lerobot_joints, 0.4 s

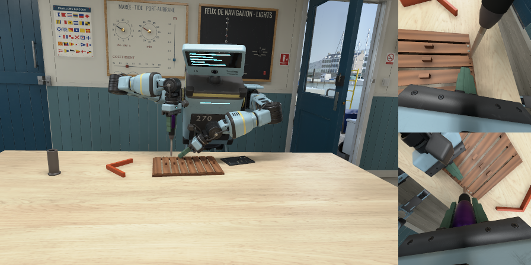R joints 147 58 -99 127 106 -92 8, 408 -246 921, 0 -1 -100, 87 -50 0, 34. L joints 120 5 -105 92 104 -28 156, 425 -198 789, -13 -74 -67, -99 17 0, 0. Torso joints 305. Base. Camera 1620 -242 1194, -97 11 -23, 10 99 4
{"right_j1.pos": 146.6, "right_j2.pos": 58.0, "right_j3.pos": -99.0, "right_j4.pos": 126.9, "right_j5.pos": 106.0, "right_j6.pos": -91.9, "right_j7.pos": 8.1, "right_grip.pos": 31, "left_j1.pos": 119.9, "left_j2.pos": 4.7, "left_j3.pos": -105.0, "left_j4.pos": 91.9, "left_j5.pos": 104.0, "left_j6.pos": -28.4, "left_j7.pos": 156.0, "left_grip.pos": 0, "t1.pos": 305.4, "forward.pos": 0.0, "left.pos": 0.0, "turn_left.pos": 0.0}

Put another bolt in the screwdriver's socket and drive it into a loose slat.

{"right_j1.pos": 145.2, "right_j2.pos": 58.1, "right_j3.pos": -99.5, "right_j4.pos": 127.4, "right_j5.pos": 104.5, "right_j6.pos": -90.9, "right_j7.pos": 8.3, "right_grip.pos": 0, "left_j1.pos": 119.8, "left_j2.pos": 4.6, "left_j3.pos": -105.1, "left_j4.pos": 91.7, "left_j5.pos": 104.1, "left_j6.pos": -28.6, "left_j7.pos": 155.9, "left_grip.pos": 0, "t1.pos": 305.3, "forward.pos": 0.0, "left.pos": 0.0, "turn_left.pos": 0.0}
